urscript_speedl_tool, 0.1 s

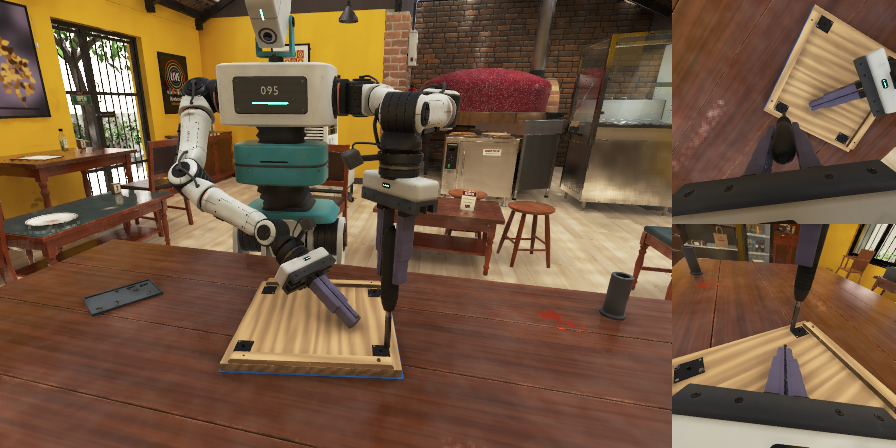R 33 408 637, 67 51 -53, -62 0 -78, 2. L 96 272 570, -2 100 -1, -54 0 84, 30. Base. Camera 440, 0 31 95, 100 -1 0

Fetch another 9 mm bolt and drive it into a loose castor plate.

speedl(in_tool([0.000, 0.000, 0.000, 0.00, 0.00, 0.00]), a=5) # right
rq_move(254) # right
speedl(in_tool([-0.005, -0.007, 0.000, -0.05, 0.04, 0.05]), a=5) # left
rq_move(253) # left
set_base([0.000, 0.000, 0.00])
